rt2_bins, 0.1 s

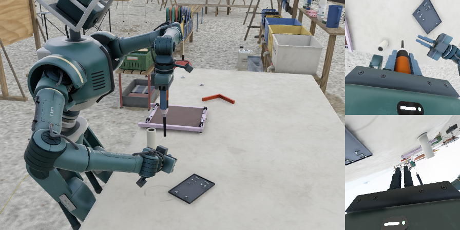R 398 -151 102, 10 92 -39, -96 20 22, 9. L 377 -71 269, 0 0 -100, 1 -100 0, 30. Base. Camera 602 -1196 738, -16 90 -41, 98 17 1

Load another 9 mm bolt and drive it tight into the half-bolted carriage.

0 133 128 127 114 149 115 233 124 145 126 128 128 128 255 128 128 128
